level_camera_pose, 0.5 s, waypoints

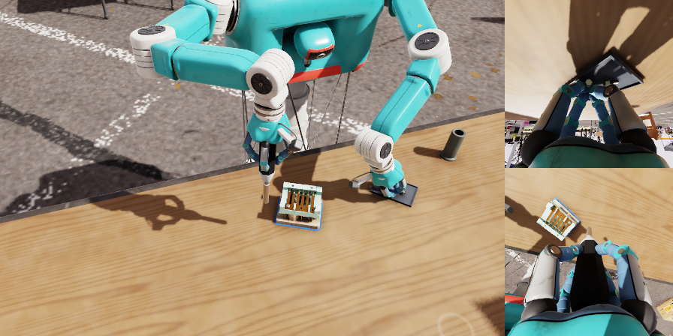R 38 658 655, 1 100 0, -98 1 20, 27, tips 0 -20 123, 21 0 123, 0 20 122, -19 0 123. L 397 903 782, 47 88 11, -76 34 55, 0, tips 0 5 123, 6 0 123, 0 -5 123, -6 0 124. Base. Camera 922, 1 72 69, 100 -1 0
R510665414501600500402501520027t500500500i500500500m500500500r500500500 L599726446547588511424534555000t500500500i500500500m500500500r500500500 B500500500

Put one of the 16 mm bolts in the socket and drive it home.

R510664414501600500402501520012t501524485i466495477m504471481r530495480 L599720446547588511424534555000t500477483i466500470m500534470r536500469
